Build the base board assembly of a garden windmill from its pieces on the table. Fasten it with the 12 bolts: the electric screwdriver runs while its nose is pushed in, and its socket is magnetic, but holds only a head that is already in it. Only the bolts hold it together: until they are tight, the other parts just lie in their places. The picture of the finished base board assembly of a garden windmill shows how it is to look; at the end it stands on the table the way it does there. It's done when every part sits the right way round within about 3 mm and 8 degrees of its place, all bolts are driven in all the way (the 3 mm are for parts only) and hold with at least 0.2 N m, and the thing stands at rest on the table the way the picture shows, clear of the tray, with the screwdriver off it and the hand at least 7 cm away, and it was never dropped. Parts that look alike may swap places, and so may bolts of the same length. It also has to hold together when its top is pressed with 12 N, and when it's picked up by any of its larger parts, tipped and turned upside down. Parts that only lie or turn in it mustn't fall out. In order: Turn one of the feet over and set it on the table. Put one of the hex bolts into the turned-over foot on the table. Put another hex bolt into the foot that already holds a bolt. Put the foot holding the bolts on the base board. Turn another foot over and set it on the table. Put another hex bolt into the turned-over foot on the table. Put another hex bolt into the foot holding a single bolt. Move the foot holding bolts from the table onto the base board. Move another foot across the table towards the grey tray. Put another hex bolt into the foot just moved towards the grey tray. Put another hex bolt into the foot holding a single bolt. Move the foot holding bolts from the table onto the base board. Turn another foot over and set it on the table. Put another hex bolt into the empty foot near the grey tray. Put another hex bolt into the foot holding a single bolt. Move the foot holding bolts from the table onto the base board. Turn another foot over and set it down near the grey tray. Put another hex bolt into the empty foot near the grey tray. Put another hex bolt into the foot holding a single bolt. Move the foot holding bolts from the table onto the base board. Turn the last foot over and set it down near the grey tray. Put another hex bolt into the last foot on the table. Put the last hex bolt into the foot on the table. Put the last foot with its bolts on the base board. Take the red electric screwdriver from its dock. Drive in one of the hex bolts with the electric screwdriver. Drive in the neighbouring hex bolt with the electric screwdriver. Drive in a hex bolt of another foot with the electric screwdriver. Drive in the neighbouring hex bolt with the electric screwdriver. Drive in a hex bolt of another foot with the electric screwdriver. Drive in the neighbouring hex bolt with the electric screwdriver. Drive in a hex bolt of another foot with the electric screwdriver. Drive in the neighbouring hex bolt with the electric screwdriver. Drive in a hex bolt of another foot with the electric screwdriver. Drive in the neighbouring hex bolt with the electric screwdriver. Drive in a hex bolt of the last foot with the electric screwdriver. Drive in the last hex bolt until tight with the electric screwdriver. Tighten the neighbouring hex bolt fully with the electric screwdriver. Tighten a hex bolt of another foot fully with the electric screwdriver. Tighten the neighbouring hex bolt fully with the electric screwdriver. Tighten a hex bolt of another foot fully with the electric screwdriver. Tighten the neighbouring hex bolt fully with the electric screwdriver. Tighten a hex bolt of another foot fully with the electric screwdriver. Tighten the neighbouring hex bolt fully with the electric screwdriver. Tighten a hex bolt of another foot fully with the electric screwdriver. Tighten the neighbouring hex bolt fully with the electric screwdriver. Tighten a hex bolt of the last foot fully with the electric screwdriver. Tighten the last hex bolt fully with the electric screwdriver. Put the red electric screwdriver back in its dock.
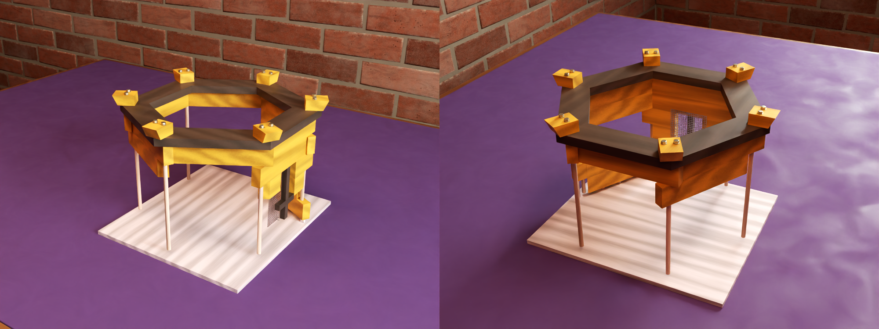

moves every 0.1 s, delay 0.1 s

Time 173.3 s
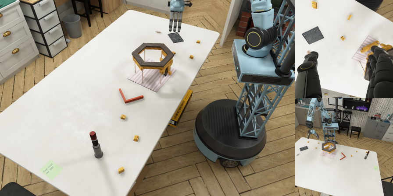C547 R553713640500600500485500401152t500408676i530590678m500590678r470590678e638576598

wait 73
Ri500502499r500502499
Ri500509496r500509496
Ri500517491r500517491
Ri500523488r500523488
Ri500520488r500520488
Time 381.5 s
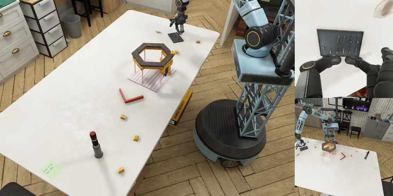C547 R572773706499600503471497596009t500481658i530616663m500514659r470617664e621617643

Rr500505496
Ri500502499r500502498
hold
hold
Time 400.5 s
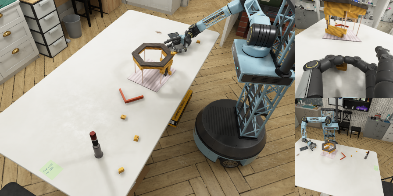C547 R560777644436522426423491563000t500488658i530600674m500510660r470600674e694691677

hold
hold
hold
R500500500500500500500
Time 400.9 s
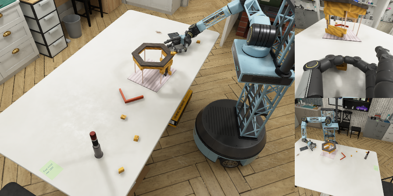C547 R560777644436522426423491563000t500488658i530600674m500510660r470600674e694691677

hold
hold
hold
Rt500502499m500497499
Rt500501500m500499500
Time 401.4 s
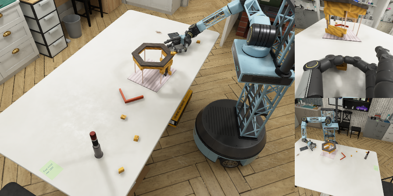C547 R560777644436522426423491563000t500488658i530600674m500510660r470600674e695691677

Rt500499500m500501500
hold
Rt500498500m500502500
Rt500498500m500502500
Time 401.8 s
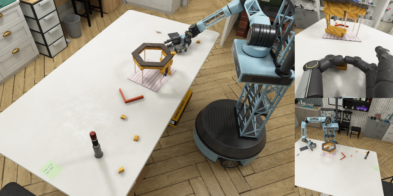C547 R560777644436522426423491563000t500487658i530600674m500511661r470600674e695691677

Rt500496500m500504500
hold
hold
hold
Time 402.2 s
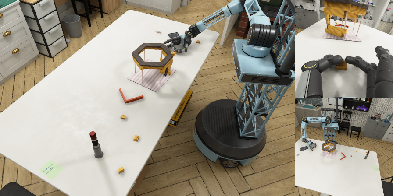C547 R560777644436522426423491563008t500483658i530600674m500514661r470600674e695691677

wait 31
R500499500
R500494502
R499489506501500500500
R496486516505501496500i500509495m500501500r500509495
R493487525510501491500i500516490r500516490e487459501
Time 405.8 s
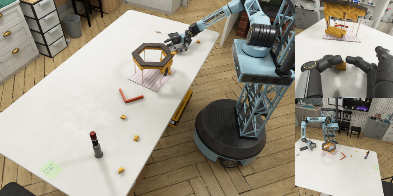C547 R560775645436523426423490563009t500483658i530600674m500515661r470600674e695689677

R492490529514501487500i500516489r500516490e481450499
R492494529517502485500i500514490r500515489
R492495528518502484500i500510492r500510492
R491492527519502485500i500507494r500507494
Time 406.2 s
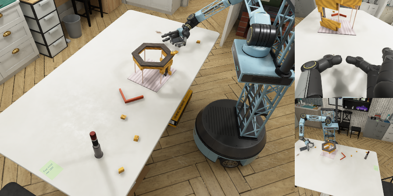C547 R557771658442549435423492564010t500483658i530620661m500515661r470619662e683662676

R492496525519500485500
R492497524520494485500i500505496
R491497524520487485500i500505496r500501499
R491497524521481486500
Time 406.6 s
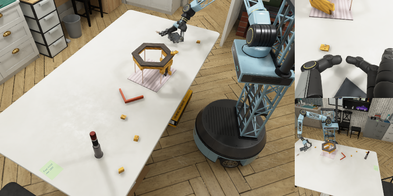C547 R555770668454572448420493560010t500483658i530621660m500516661r470624658e668645671

R492498523521477488500i500501499
R493498520520475490500
R495499519520474493500
R497500519519473495500e470488485
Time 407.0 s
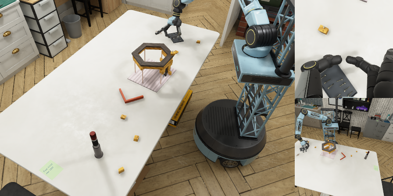C547 R552769678481591462405494532010t500483658i530623658m500516661r470624657e645633663

R499499519518472497500i500502498
R500500519517472499500
R501500518515471500500
R503500519513470501500
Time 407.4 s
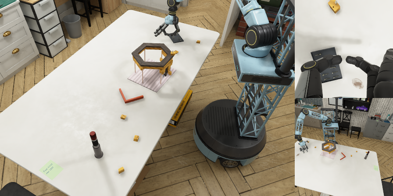C547 R551769686496598482401494491010t500483658i530623659m500516661r470624657e635629658

R504500519512469503500
R506500520508468503500
R508500521504468502500
R512501522501468500500e521516516
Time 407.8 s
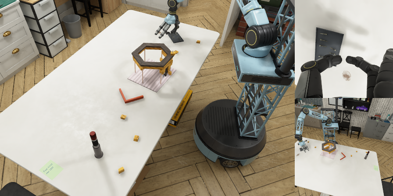C547 R553768695497600497415496448010t500483658i530623659m500516661r470624657e636627657

R514500522501468500500
R518499521500468500500
R520500520500468500500
R521504519500472500500
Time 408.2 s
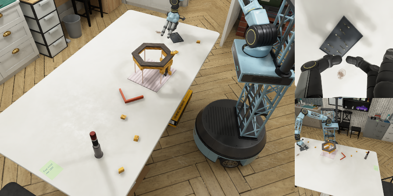C547 R559768704498600497448497415010t500483658i530623659m500516661r470624657e645634664

R520506518500477500500
R514508513500486500500
R508511508
R503508503500499500500
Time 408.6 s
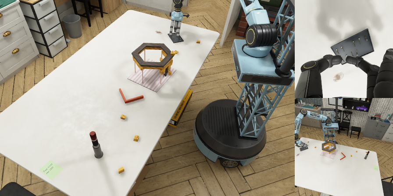C547 R567771711499600496480496402010t500483658i530623659m500516661r470624657e653639667

hold
hold
hold
hold
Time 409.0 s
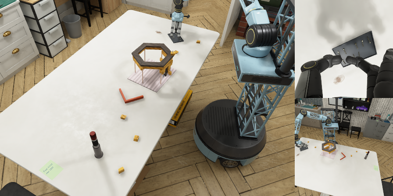C547 R568773712499600496481496402010t500483658i530623659m500516661r470624657e653640668

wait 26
R502505499e503503502
R505511497
R506515497500501500500
R506514498
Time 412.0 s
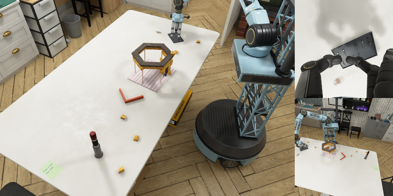C547 R568775711500600496481496402010t500483658i530623659m500516661r470624657e654641669

R503511498
R502509499
R500507500
R500506500
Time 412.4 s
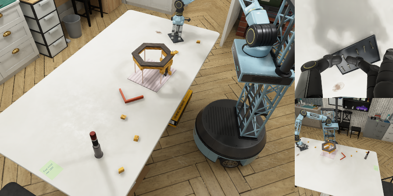C547 R570780710499600496480496402010t500483658i530623659m500516661r470624657e654643670

R500504500
R500503499500501500500
R501501498
R501500495
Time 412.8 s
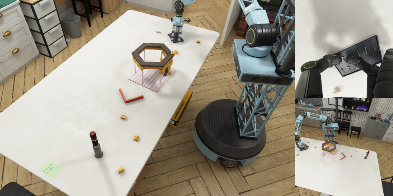C547 R570782711499600496479496402010t500483658i530623659m500516661r470624657e653644670

R501500494
R500501493
R500501494
R500500494
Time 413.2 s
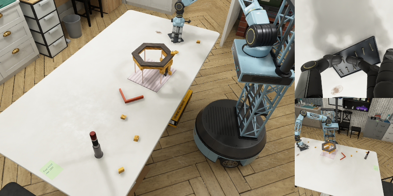C547 R570783708499600496479496402010t500483658i530623659m500516661r470624657e653643669

R500500496
R500501498
R500502500
R500502500
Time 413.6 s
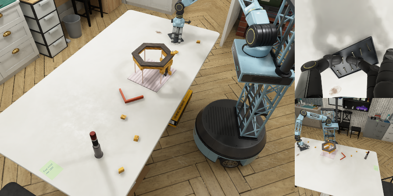C547 R570783707499600496479496402010t500483658i530623659m500516661r470624657e653642669

R500502499e503504502
hold
hold
hold
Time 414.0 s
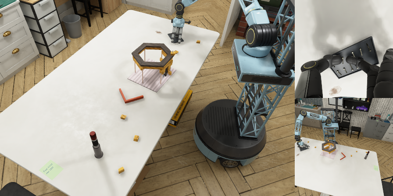C547 R570783707499600497479496402009t500483658i530623659m500516661r470624657e653643670

hold
hold
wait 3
R500499500
R500496500
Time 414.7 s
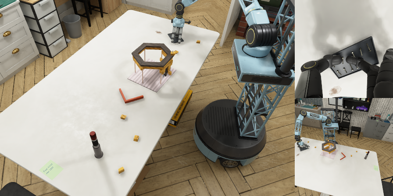C547 R570783707499600497479496402009t500483658i530623659m500516661r470624657e653643669

hold
hold
R500501499
hold
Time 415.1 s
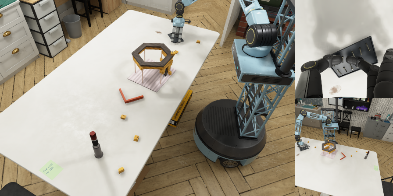C547 R570782707499600496479496402010t500483658i530623659m500516661r470624657e654643669

R500501500
hold
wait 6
Rt500502500i500502498m500497500
Rt500505500m500494500
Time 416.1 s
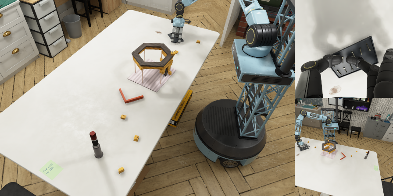C547 R570782707499600496479496402009t500483658i530623659m500516661r470624657e654643669

hold
Rt500505500m500494499
Rt500504500m500495499
Rt500499499m500499499
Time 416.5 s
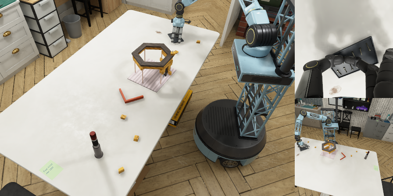C547 R570782707499600496479496402000t500487659i530622660m500510661r470624657e654643669

Rt500501498i500501499m500496498r500497502
Ri500499501r500493506
Ri500497502r500493506
Ri500497502r500494505
